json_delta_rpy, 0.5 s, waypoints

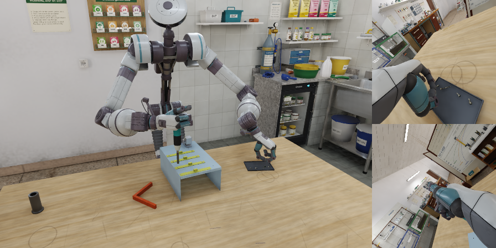R 782 -93 376, -5 100 4, 100 5 3, 0, tips 84 118 98, 32 50 84, 7 50 84. L 724 359 28, 5 2 -100, -73 -68 -4, 0, tips 25 -48 131, 30 -64 132, 9 -54 88. Base. Camera 1755 -469 752, -88 30 -37, 33 94 -1

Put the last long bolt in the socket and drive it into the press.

{"right": {"position": {"x": -0.3, "y": 0.1, "z": 1.3}, "rotation": {"roll": -0.6, "pitch": 0.0, "yaw": 0.0}, "thumb": {"thumb_x": -0.6, "thumb_y": 0.4, "thumb_z": 0.0}, "index": {"index_x": 0.6, "index_y": 2.7, "index_z": -5.8}, "middle": {"middle_x": -0.2, "middle_y": 3.2, "middle_z": -6.8}}, "left": {"position": {"x": 0.1, "y": 0.8, "z": -11.0}, "rotation": {"roll": 0.0, "pitch": -0.3, "yaw": 0.1}, "thumb": {"thumb_x": -0.8, "thumb_y": 2.7, "thumb_z": 3.0}, "index": {"index_x": -2.4, "index_y": -6.8, "index_z": 3.3}, "middle": {"middle_x": 0.0, "middle_y": -0.5, "middle_z": 4.4}}, "base": {"forward": -0.2, "left": 0.1, "turn_left": 0.0}}
